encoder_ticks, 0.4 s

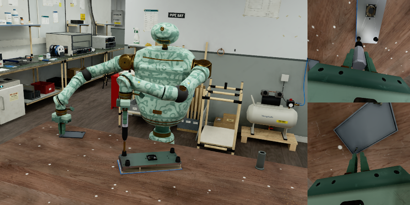R joints 8 72 -24 85 95 -80 26, 354 -553 798, 0 0 -100, 2 100 0, 10. L joints 77 -8 -65 67 111 -135 48, 486 -75 998, -1 0 -100, 93 36 0, 29. Torso joints 351. Base. Camera 1757 454 1515, -92 -27 -29, -30 95 5
2141,2864,1778,3012,3128,1136,2344,10,2919,1954,1313,2808,3308,507,2594,29,351,0,0,2048

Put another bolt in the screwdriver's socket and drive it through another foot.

2140,2866,1779,3013,3130,1136,2344,10,2998,1981,1201,2811,3362,624,2556,19,351,0,0,2048
